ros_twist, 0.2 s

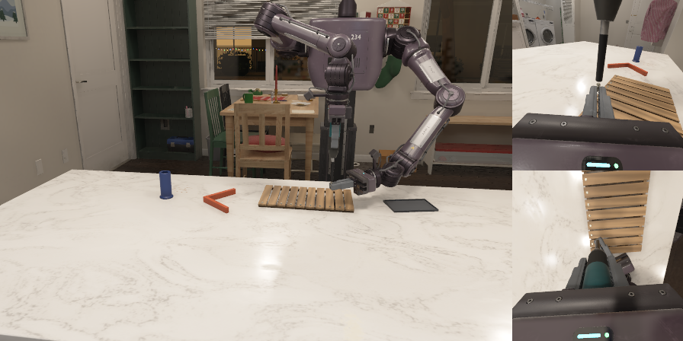R 527 -37 983, 0 0 -100, -100 -1 0, 33. L 523 -30 837, 42 -90 -10, -91 -42 0, 2. Base. Camera 1772 -85 1273, -94 -15 -30, -16 99 0

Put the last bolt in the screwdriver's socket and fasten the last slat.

right_twist: {linear: {x: -0.002, y: 0.003, z: -0.013}, angular: {x: 0.00, y: 0.00, z: 0.00}}
right_gripper: {position: 0.000}
left_twist: {linear: {x: 0.000, y: 0.000, z: 0.000}, angular: {x: 0.00, y: 0.00, z: 0.00}}
left_gripper: {position: 0.005}
cmd_vel: {linear: {x: 0.000, y: 0.000}, angular: {z: 0.00}}
